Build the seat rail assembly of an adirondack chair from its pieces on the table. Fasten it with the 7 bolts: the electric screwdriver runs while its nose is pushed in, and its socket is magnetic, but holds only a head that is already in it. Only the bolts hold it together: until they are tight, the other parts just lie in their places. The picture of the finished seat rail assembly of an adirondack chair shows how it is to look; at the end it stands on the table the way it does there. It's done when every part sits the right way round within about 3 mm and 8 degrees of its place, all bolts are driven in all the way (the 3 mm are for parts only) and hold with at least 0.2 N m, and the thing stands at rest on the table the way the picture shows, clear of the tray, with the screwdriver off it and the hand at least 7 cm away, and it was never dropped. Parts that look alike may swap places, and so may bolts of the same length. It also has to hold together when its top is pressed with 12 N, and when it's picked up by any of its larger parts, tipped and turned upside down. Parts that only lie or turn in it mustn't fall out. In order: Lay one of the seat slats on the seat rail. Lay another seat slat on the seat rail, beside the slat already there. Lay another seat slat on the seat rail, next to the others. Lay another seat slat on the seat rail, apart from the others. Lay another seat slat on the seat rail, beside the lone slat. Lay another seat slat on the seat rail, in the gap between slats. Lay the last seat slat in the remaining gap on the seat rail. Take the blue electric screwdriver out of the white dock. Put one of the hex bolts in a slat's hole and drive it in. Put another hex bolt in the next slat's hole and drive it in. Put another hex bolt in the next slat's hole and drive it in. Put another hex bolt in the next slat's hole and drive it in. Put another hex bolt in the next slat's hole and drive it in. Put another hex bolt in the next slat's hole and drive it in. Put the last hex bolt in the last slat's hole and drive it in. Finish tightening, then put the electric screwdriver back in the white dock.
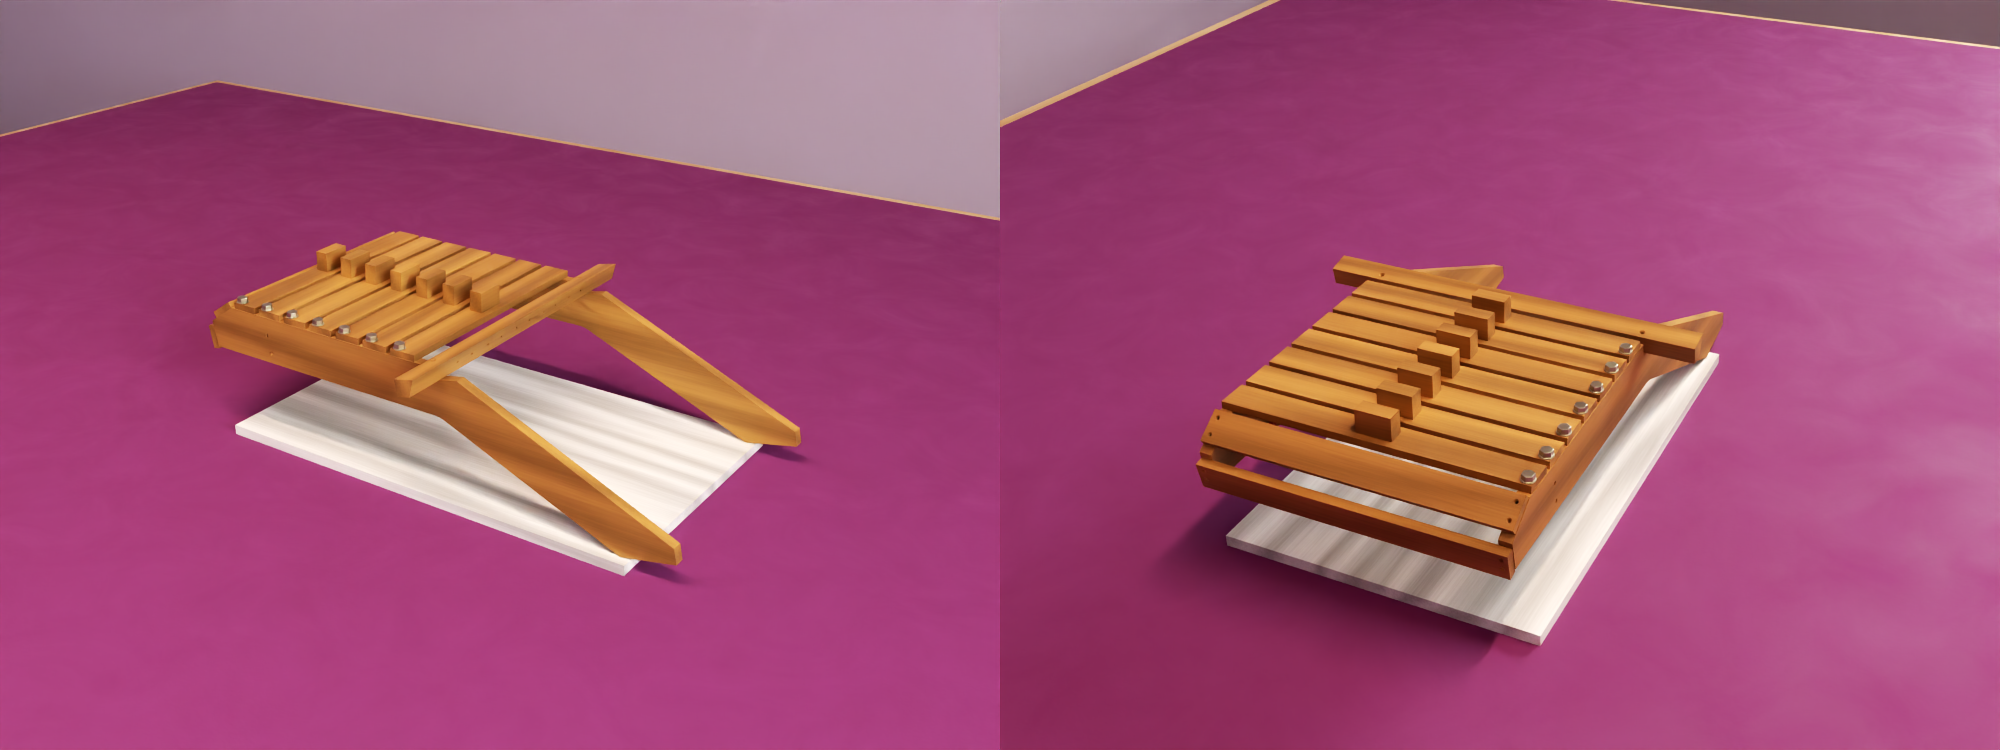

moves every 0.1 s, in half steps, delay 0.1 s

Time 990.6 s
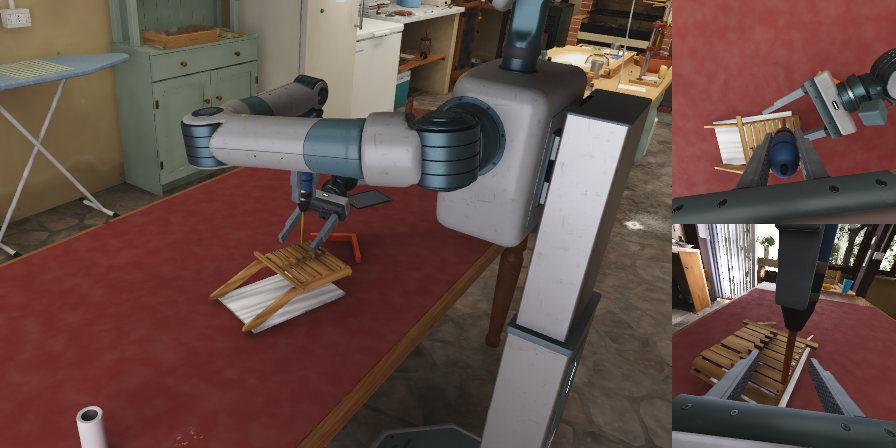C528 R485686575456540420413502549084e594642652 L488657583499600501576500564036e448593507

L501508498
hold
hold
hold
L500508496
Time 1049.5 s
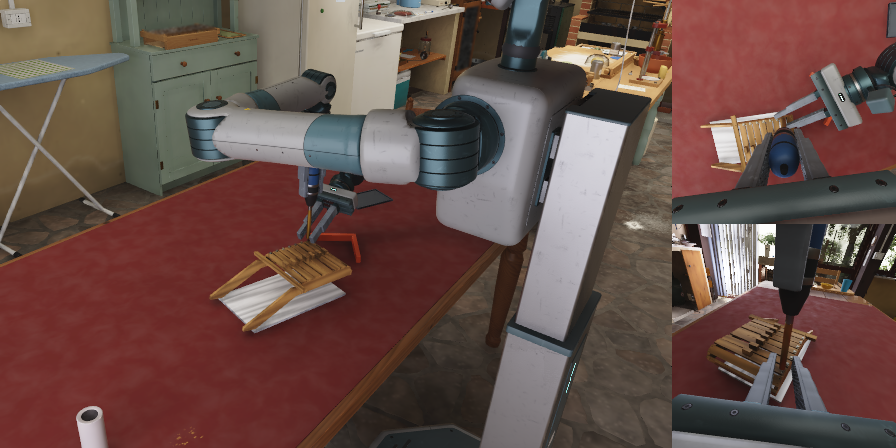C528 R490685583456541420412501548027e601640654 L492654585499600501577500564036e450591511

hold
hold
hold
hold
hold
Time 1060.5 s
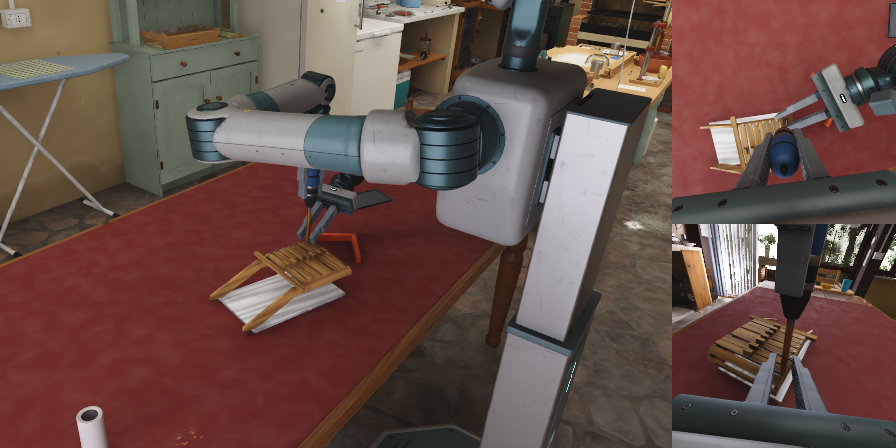C528 R490685583456541420412501548027e601640654 L492655585499600501577500564036e450592511

hold
hold
hold
hold
hold
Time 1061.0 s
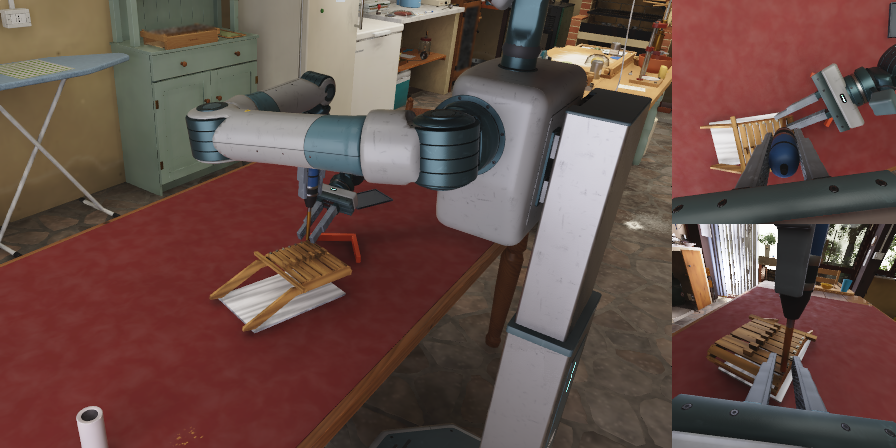C528 R490685583456541420412501548027e601640654 L492655585499600501577500564036e450592511

hold
hold
hold
hold
hold
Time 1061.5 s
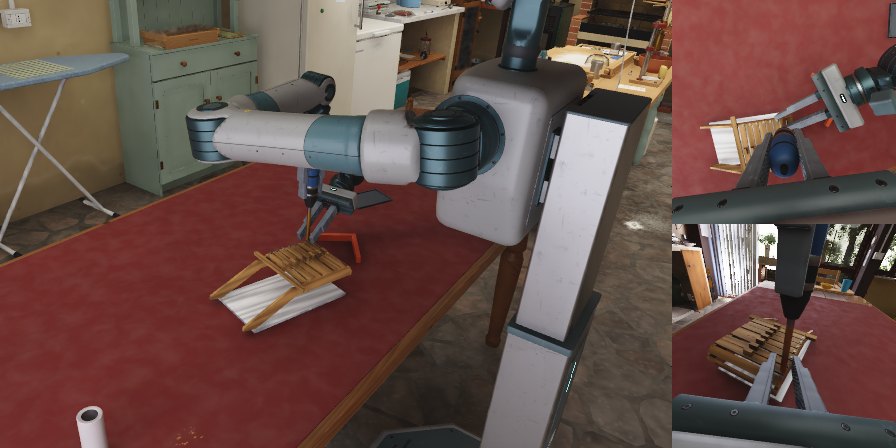C528 R490685583456541420412501548027e601640654 L492655585499600501577500564036e450592511

hold
hold
hold
hold
hold
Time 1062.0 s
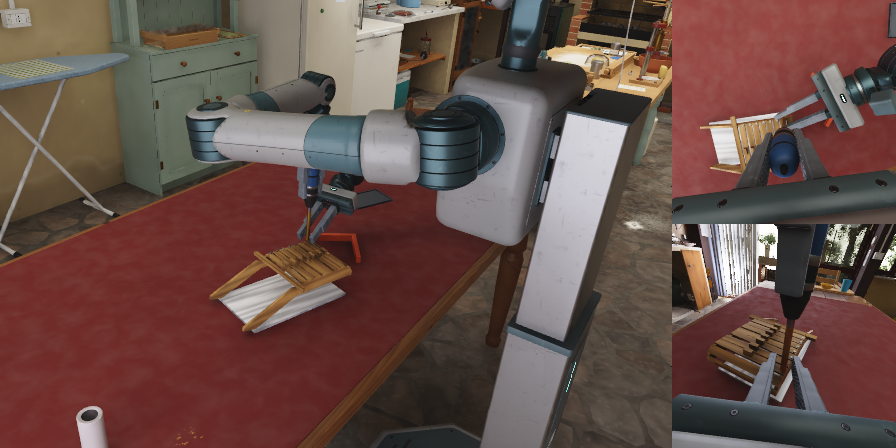C528 R490685583456541420412501548027e601640654 L492655585499600501577500564036e450592511

hold
hold
hold
hold
hold
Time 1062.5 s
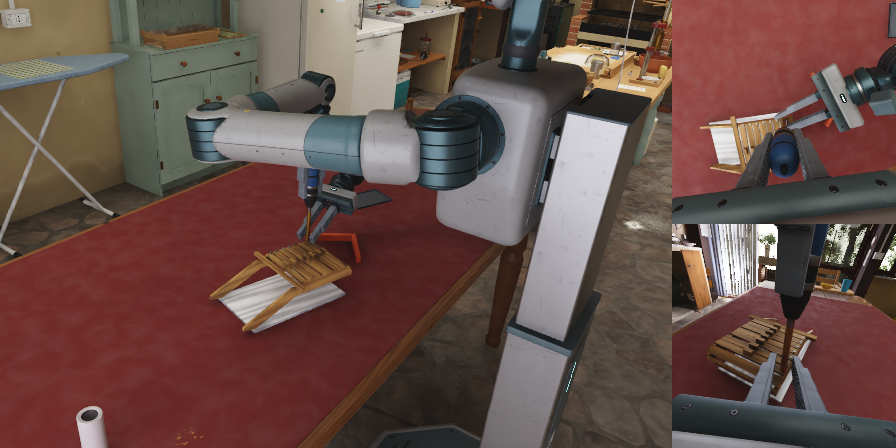C528 R490685583456541420412501548027e601640654 L492655585499600501577500564036e450592511

hold
hold
hold
hold
hold
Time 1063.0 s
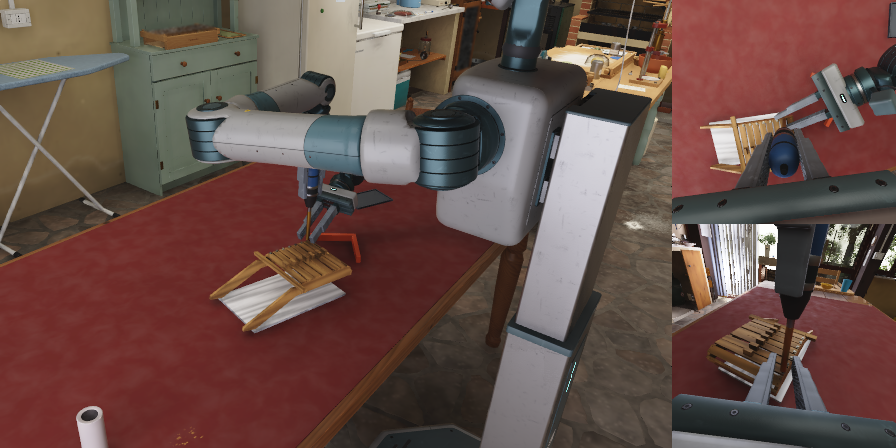C528 R490685583456541420412501548027e601640654 L492655585499600501577500564036e450592511

hold
hold
hold
hold
hold
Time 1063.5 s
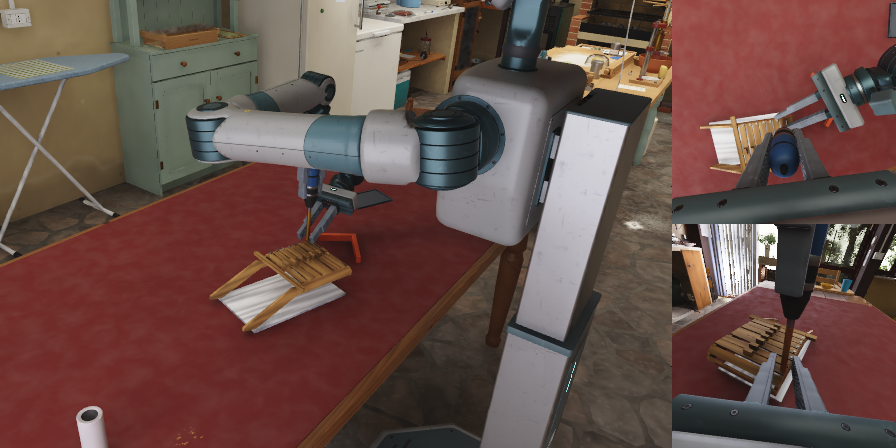C528 R490685583456541420412501548027e601640654 L492655585499600501577500564036e450592511

hold
hold
hold
hold
hold
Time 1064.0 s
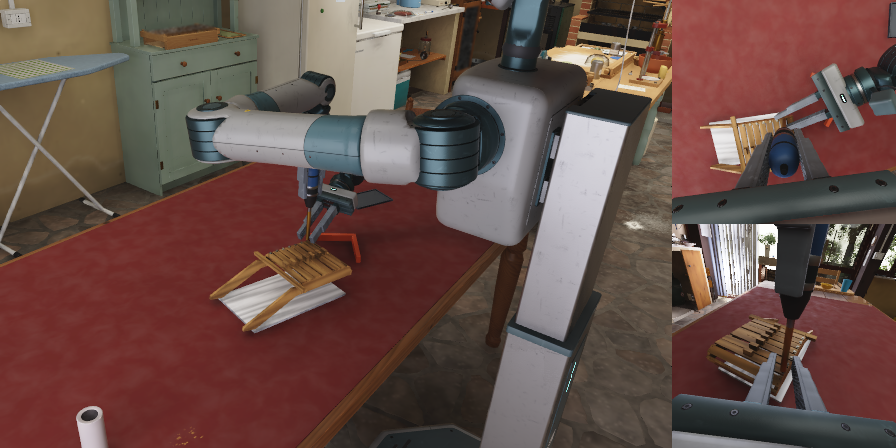C528 R490685583456541420412501548027e601640654 L492655585499600501577500564036e450592511

hold
hold
hold
hold
hold
